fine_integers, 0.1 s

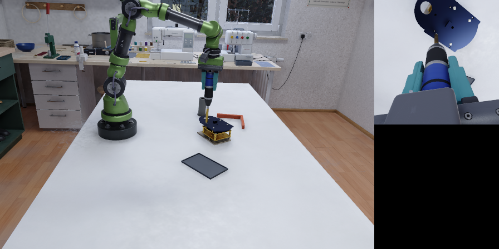R 387 -50 235, 0 1 -100, 96 -26 0, 34. Camera 222 -1189 571, 7 91 -41, 100 -5 4
38690,-4950,23527,-24949,-19040,-107,3448

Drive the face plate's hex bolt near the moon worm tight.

38721,-4822,23720,-24951,-19044,-107,0
